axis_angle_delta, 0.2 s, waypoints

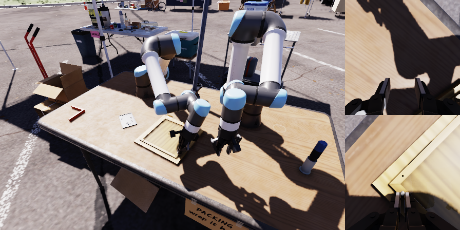R 533 145 53, 23 -28 -93, -78 -63 0, 6. L 532 360 151, 0 0 -100, 63 -78 0, 40. Camera 1122 430 773, -70 -39 -60, -47 88 -3

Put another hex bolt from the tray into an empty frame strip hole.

right position: 0.0 -0.1 0.0; rotation: 0.62 -0.39 0.69 0.1; gripper: 0.6
